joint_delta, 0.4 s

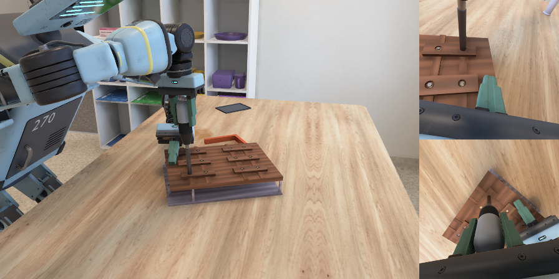R joints 138 18 -90 84 -80 95 -9, 548 -56 979, 8 -1 -100, -97 24 -8, 37. L joints 103 41 -86 113 -95 32 -17, 487 -2 832, 16 -82 -55, -98 -17 -3, 0. Torso joints 324. Base. Camera 837 -894 1286, -24 90 -38, 97 25 -1

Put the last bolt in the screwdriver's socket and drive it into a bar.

R501502496503487495505490 L495486482478492518503500 T499 B500500500
